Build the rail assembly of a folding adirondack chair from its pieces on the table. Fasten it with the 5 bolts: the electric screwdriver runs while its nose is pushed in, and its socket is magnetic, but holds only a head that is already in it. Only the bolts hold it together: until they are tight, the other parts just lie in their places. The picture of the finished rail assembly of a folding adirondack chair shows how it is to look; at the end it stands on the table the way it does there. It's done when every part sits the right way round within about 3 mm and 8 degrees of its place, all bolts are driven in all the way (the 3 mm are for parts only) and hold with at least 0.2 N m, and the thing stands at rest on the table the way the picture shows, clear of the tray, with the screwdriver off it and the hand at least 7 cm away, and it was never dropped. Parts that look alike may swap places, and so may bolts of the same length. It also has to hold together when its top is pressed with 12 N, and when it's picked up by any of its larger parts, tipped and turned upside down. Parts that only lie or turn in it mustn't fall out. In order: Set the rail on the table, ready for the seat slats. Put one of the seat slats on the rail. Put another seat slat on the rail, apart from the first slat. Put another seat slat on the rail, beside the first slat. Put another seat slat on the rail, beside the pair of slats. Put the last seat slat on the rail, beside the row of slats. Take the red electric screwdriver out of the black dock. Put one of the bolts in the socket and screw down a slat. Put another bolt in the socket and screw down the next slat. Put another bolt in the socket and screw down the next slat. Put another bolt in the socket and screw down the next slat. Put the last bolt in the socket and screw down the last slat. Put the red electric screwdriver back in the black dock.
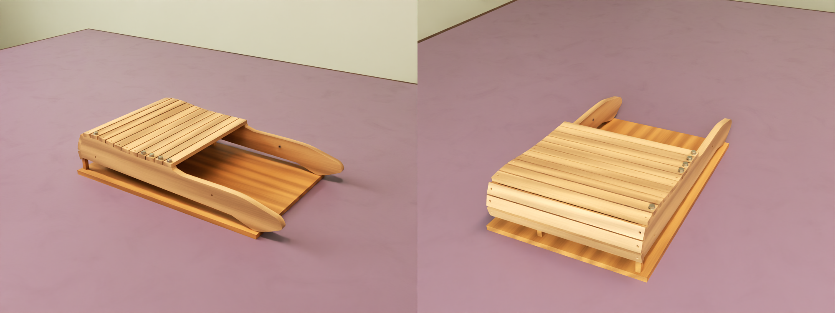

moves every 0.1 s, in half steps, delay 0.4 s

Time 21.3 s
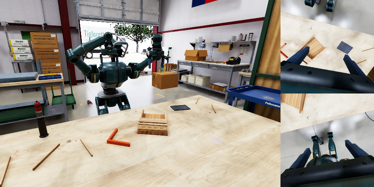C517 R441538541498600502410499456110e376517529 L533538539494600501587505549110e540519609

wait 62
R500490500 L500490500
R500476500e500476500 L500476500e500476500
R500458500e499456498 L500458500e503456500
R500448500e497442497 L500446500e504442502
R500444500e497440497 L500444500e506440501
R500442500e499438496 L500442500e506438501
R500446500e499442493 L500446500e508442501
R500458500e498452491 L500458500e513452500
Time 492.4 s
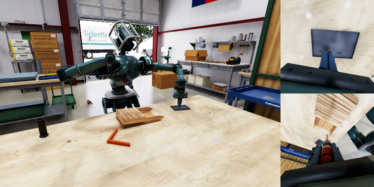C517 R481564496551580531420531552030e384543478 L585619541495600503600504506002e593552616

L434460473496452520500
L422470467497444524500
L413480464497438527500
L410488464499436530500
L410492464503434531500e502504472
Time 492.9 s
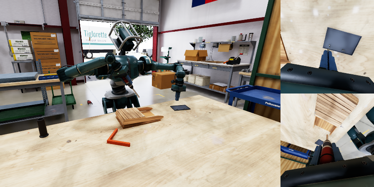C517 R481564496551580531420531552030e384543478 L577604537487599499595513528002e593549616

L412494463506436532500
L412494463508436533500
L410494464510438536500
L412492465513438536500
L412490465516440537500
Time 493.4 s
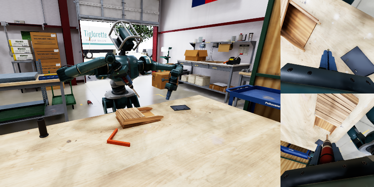C517 R481564496551580531420531552030e384543478 L556600528467593486560532574002e594551609

L412486465517442538500e498512462
L413484464518444540500
L413484464521446540500
L417484466520454535500
L427488468516462531500
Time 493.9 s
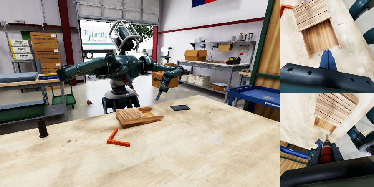C517 R481564496551580531420531552030e384542478 L533599520450583473501531595002e593555600

L442492473512472524500
L456496480510480518500
L471498488506488510500
L483500493
hold
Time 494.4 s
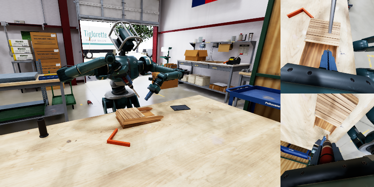C517 R481564496551580531420531552030e384543477 L513596512439571463455508589002e591559587

L499500498
hold
hold
hold
hold
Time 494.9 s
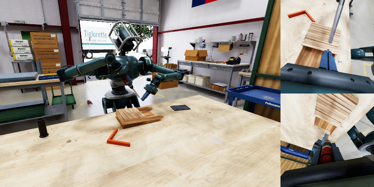C517 R481564496551580531420531552030e384543477 L507596510438568461449502586002e589562582

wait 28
R503502503
R511510506
R518516511
R514512509e516512494
R505506503
R500500500
L500498500
hold
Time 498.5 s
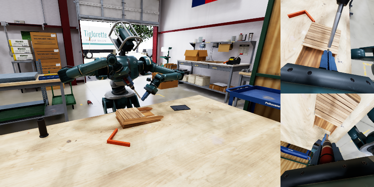C517 R484567498551580531420531552030e386544477 L507596510438568461449502586002e589561582

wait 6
R501500502
R501502502
R503504503
hold
R501502502
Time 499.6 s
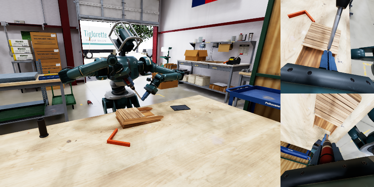C517 R484567498551580531420531552030e386545476 L507596510438568461449502586002e590562582

hold
R500500500
hold
hold
hold
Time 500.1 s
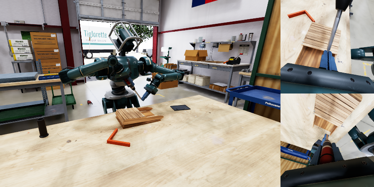C517 R485568498551580531420531552030e387546476 L507596510438568461449502586002e590562582

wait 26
L500500500500500500514
L500502500500500500510
hold
hold
hold
hold
hold
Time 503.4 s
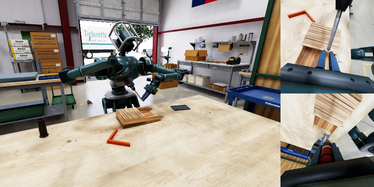C517 R485568498551580531420531552030e387546476 L507596510438568461449502586012e589562582

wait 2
R499496498 L503496503
R495490497500498500500 L507492505
R495486491496494501500 L508488503500498500500
R500488484490488504500 L507488499499496498500
R507492478482480507500 L501492492496492495500
R514496470477472510500 L491498484493488495495
R522500465471462512500 L475512471492484494500
R531506460466454516500 L461526457489480491500
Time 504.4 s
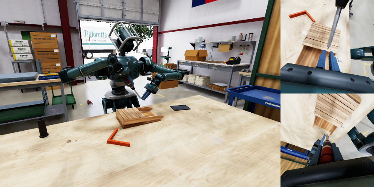C517 R484566497550581531418531549030e387545476 L508594511438568461448502585012e590561583

R536510456466448519500 L454540453488478492500
R539510456467444520500 L455546454488478492500
R537512457470444521500 L463548463490482495500
R537512457471446522500 L472544474492488497500
R533518461477452520500e569476506 L484538485495492497500
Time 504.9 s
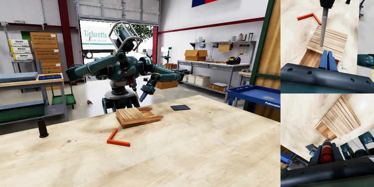C517 R490566487530593522405528512030e401541472 L502597504448568448438511577003e588563577

R529522469483458517500e552470508 L493530492e490518498
R520524477488468513500 L499522498
R512522484492478509500e525488505 L500512500
R506522492497488505500 L500508503
R503514495
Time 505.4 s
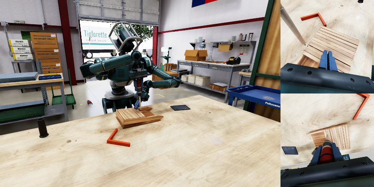C517 R500570476504600508408507461030e423535471 L494609497458566438430519568003e579574567

R500506500 L500498500
hold
hold
hold
hold
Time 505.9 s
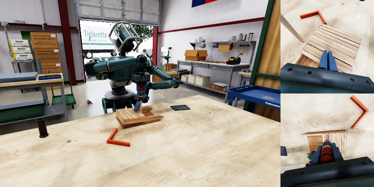C517 R502575473497600503414499448030e429533472 L494611497458566438430519568003e579575567

hold
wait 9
R500500500498500501500
hold
R500498500
hold
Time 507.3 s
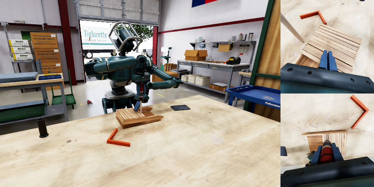C517 R502575473497600503414499449030e428533472 L494611497458566438430519568003e579575567

hold
hold
hold
hold
hold
hold
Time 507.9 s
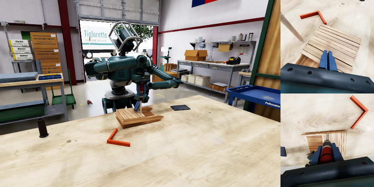C517 R502575473497600503414498449030e429533472 L494611497458566438430519568003e579575567

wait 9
R500504503
R500512506
R498514507e494498500
R498508504
hold
hold
hold
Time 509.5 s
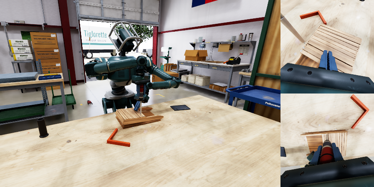C517 R502577474497600502414498449030e429534472 L494611497458566438430519568003e579575567

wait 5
R500500500
R500502500
R500506500
R500506500
R499506498
R499506498
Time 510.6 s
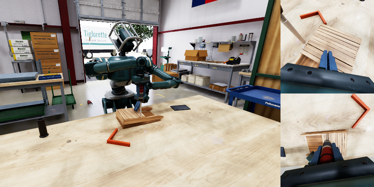C517 R502578474497600503414498449030e428533472 L494611497458566438430519568003e579575567

hold
R500504500
R500504500
R500506500
R500504500
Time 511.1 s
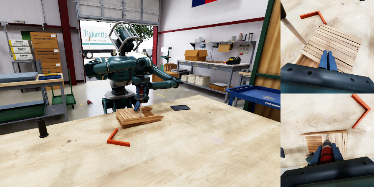C517 R502580474497600503414498449030e428534472 L494611497458566438430519568003e579575567

R500498500
hold
hold
hold
hold
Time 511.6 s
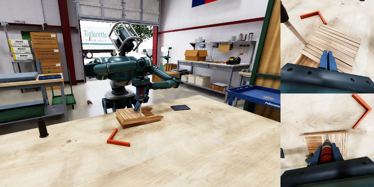C517 R502581474497600503414498449030e428535472 L494611497458566438430519568003e579575567

hold
hold
hold
hold
hold
hold
hold
hold
hold
hold
hold
R500500500
hold
R501500502
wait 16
L500504500
L501506502
L501508502
L501508502
L501508502
